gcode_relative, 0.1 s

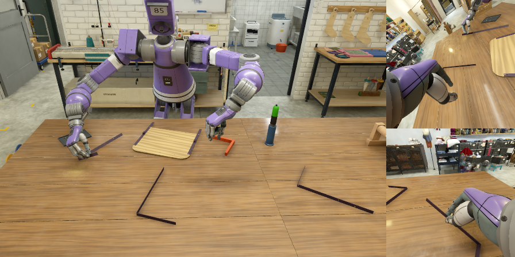R 602 -233 831, 11 56 -82, 98 -19 0, 0, tips 16 41 124, 22 54 125, 4 51 126, -12 49 121. L 579 330 977, 0 0 -100, -51 86 0, 10, tips 15 -29 124, 16 -64 126, 7 -43 74, -10 -41 66. Base. Camera 1496 387 1547, -85 -14 -50, -17 99 2

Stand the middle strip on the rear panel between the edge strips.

T1 G91 G1 X-1.7 Y-6.1 Z5.0 A3.8 B-0.8 C-0.1 S0.0
T2 G91 G1 X0.0 Y0.0 Z0.0 A0.0 B0.0 C0.0 S10.2
